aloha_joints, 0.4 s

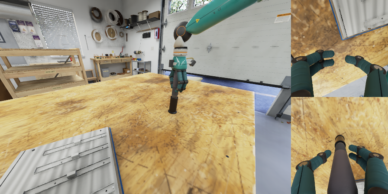R joints 92 97 -106 98 -77 63 45, 395 -501 143, 0 0 -100, -86 51 0, 43, tips 0 -29 144, 12 31 145, -12 31 146. L joints 61 68 -67 134 -108 84 -52, 299 208 87, -2 1 -100, -66 -75 1, 23, tips 0 21 130, 12 -19 130, -12 -19 130. Torso joints 480. Base. Head -45 25. Camera 173 -65 307, 64 -64 -42, -71 -71 0
[1.057, 1.182, -1.168, 2.341, -1.881, 1.473, -0.908, 0.18, 0.000, 0.021, 0.130, 0.012, -0.019, 0.130, -0.012, -0.019, 0.130, 1.612, 1.700, -1.852, 1.709, -1.338, 1.104, 0.777, 0.34, 0.000, -0.029, 0.144, 0.012, 0.031, 0.145, -0.012, 0.031, 0.146, 0.480, 0.000, 0.000, 0.000, -0.784, 0.436]

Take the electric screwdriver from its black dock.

[1.058, 1.181, -1.168, 2.341, -1.881, 1.475, -0.907, 0.18, 0.000, 0.021, 0.130, 0.012, -0.020, 0.130, -0.012, -0.019, 0.130, 1.606, 1.695, -1.853, 1.705, -1.337, 1.099, 0.775, 0.37, 0.000, -0.034, 0.146, 0.012, 0.031, 0.147, -0.012, 0.031, 0.147, 0.480, 0.000, 0.000, 0.000, -0.782, 0.438]
